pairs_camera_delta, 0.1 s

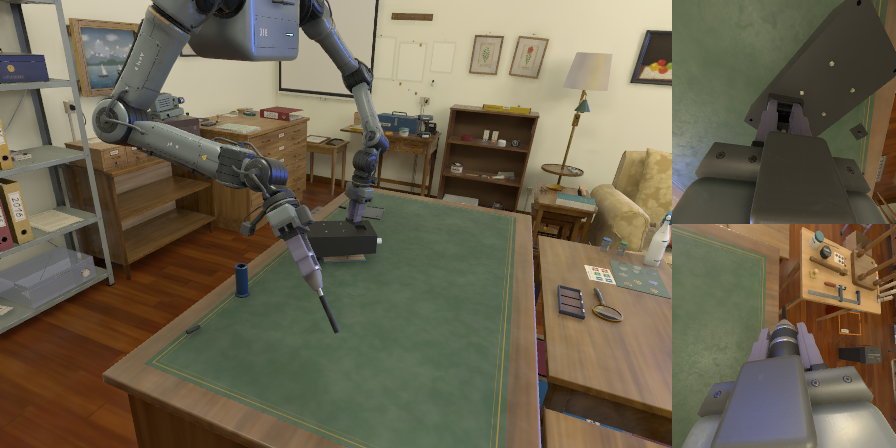R -50 84 794, 44 88 -19, -17 -12 -98, 37. L 66 -23 1494, -16 92 35, -66 -36 66, 21. Base. Camera 750, 5 -92 -40

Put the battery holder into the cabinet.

R: position x=+0 y=-1 z=+0 rotation rx=-0.1 ry=+0.0 rz=+0.0 grip=-10 | L: position x=+13 y=-9 z=+23 rotation rx=-0.5 ry=+14.6 rz=+2.7 grip=+7
